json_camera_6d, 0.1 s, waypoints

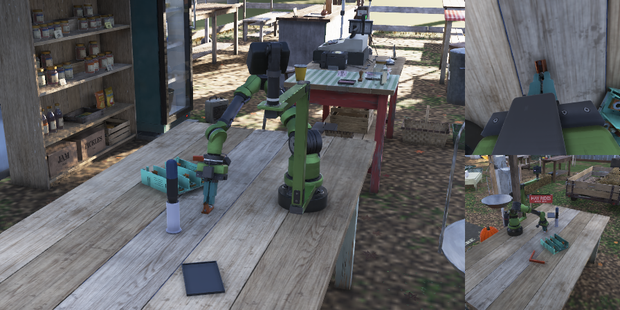R -78 151 1812, -11 99 3, -94 -11 32, 8. Camera 771, 1 -94 -33
{"arm": {"position": [-0.078, 0.151, 1.812], "rotation": [-0.321, -0.001, -0.947, -0.941, -0.112, 0.319], "gripper": 0.008}}

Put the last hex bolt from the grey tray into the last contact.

{"arm": {"position": [-0.077, 0.155, 1.814], "rotation": [-0.321, -0.002, -0.947, -0.941, -0.112, 0.319], "gripper": 0.000}}
